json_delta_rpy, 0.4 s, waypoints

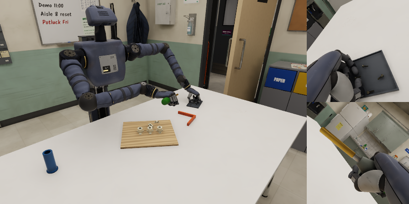R 583 131 164, 58 17 -80, 65 49 58, 0, tips 36 63 103, 19 35 73, 5 33 72, -9 28 69, -21 28 68. L 421 560 -1, 15 -11 -98, -85 -52 -7, 2, tips 18 -34 106, 18 -60 108, 6 -43 74, -10 -40 66, -21 -39 59. Camera 1186 -617 624, -66 63 -41, 69 73 0

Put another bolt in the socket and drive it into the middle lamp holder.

{"right": {"position": {"x": 0.0, "y": 0.6, "z": 0.2}, "rotation": {"roll": -0.2, "pitch": 0.2, "yaw": 0.0}, "thumb": {"thumb_x": -1.7, "thumb_y": 2.9, "thumb_z": -0.9}, "index": {"index_x": 2.5, "index_y": 11.0, "index_z": -17.0}, "middle": {"middle_x": -0.7, "middle_y": 10.0, "middle_z": -16.0}, "ring": {"ring_x": -1.2, "ring_y": 14.0, "ring_z": -18.6}, "little": {"little_x": -1.1, "little_y": 12.8, "little_z": -21.6}}, "left": {"position": {"x": 0.2, "y": 0.0, "z": -2.9}, "rotation": {"roll": 0.0, "pitch": 0.1, "yaw": -0.1}, "grip": 0.00, "thumb": {"thumb_x": 0.1, "thumb_y": -2.3, "thumb_z": -0.2}, "index": {"index_x": 0.0, "index_y": 3.4, "index_z": -1.0}, "middle": {"middle_x": 0.0, "middle_y": 0.0, "middle_z": -3.0}, "ring": {"ring_x": 0.0, "ring_y": 0.0, "ring_z": -3.0}, "little": {"little_x": 0.0, "little_y": 0.0, "little_z": -2.5}}}
